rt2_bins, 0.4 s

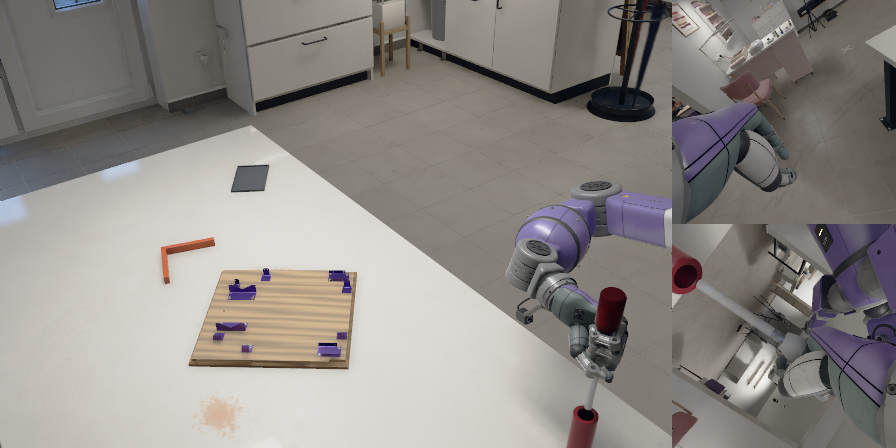R 398 -191 261, 74 67 -5, -67 74 -5, 0, tips 35 64 102, 21 41 64, 5 40 64, -10 38 58. L 471 331 319, 0 0 -100, -97 -25 0, 5, tips 15 -32 124, 15 -62 125, 7 -44 74, -10 -41 66. Base. Camera 1042 229 983, -42 -73 -55, -85 53 -6

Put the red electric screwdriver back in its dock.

0 129 128 88 127 129 128 255 128 128 128 128 128 128 128 128 128 128 128 128 128 128 128 128 128 128 241 128 128 128 128 128 128 128 128 128 128 128 128 128 128 128
